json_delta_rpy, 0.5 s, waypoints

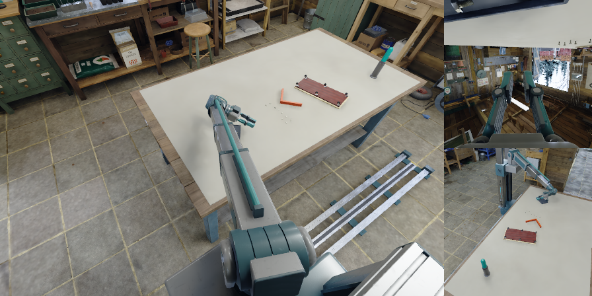R 604 -434 77, -73 -59 -33, 63 -78 0, 17. Base. Camera 17 131 902, 51 -33 -79, -54 -84 0

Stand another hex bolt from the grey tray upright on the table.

{"arm": {"position": {"x": 0.4, "y": -0.6, "z": -0.7}, "rotation": {"roll": 0.1, "pitch": 0.0, "yaw": -0.1}, "grip": 0.17}, "base": {"forward": 1.3, "left": 86.6, "turn_left": 0.0}}
